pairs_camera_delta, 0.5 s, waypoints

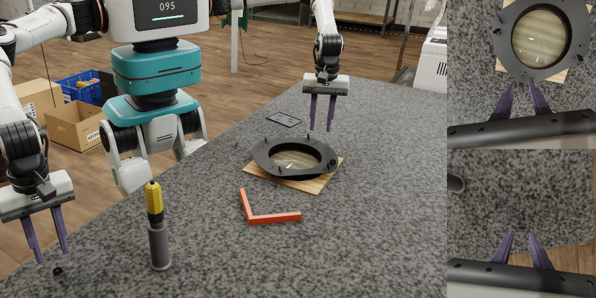R -353 208 812, 0 87 50, -83 28 -49, 38. L 303 -72 1243, 2 84 54, -98 -9 19, 38. Base. Camera 1400, 0 -87 -49

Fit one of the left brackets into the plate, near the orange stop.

R: position x=+0 y=+0 z=+0 | L: position x=+17 y=+13 z=+31 rotation rx=+6.9 ry=+28.9 rz=+17.0
